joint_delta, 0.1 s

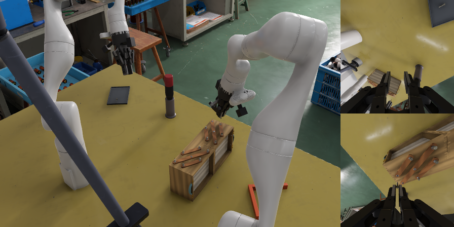R joints 15 35 -29 89 9 43 27, 503 35 191, 12 31 -94, -94 34 -1, 6. L joints -41 41 -19 72 -5 94 94, 458 482 226, -26 -45 -85, 88 26 -40, 30. Camera -348 -544 945, 57 56 -60, 68 -73 -4

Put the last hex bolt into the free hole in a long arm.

R500500500500500500500501 L486514483505537469592500
